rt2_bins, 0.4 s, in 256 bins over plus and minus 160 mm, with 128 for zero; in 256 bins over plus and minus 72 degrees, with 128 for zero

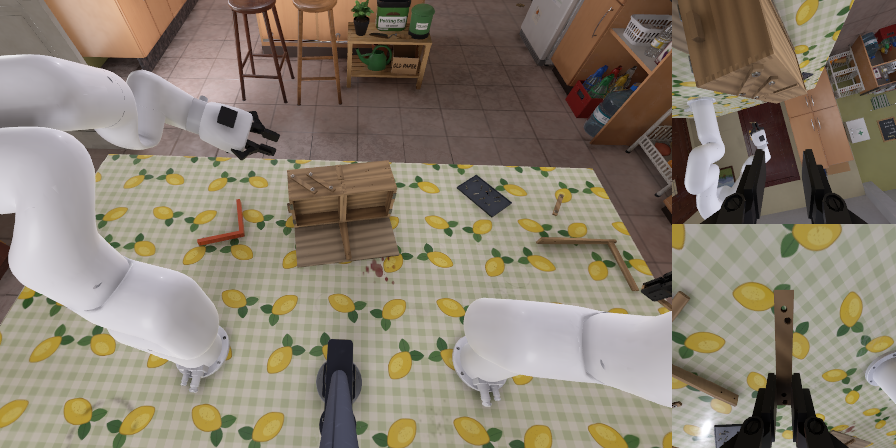R 186 -664 179, 0 21 -98, -75 65 14, 12. L 496 197 269, 0 -90 -43, 96 -12 26, 33. Camera -89 3 796, 55 2 -83, 4 -100 0

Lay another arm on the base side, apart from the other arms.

0 151 149 190 143 123 141 255 135 62 132 99 112 126 162
